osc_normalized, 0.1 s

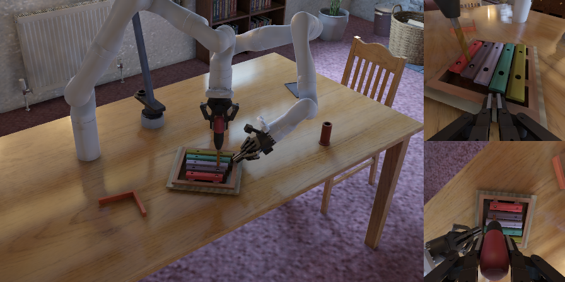R 479 -10 237, 1 0 -100, -63 -78 0, 35. L 473 98 49, -36 -70 -62, -89 46 0, 6. Camera 1621 -916 1126, -66 51 -55, 60 80 2

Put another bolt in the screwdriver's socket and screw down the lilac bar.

[-0.018, 0.018, 0.039, 0.029, -0.007, 0.027, 1.00, 0.003, 0.025, 0.057, 0.010, 0.018, 0.020, 0.81]
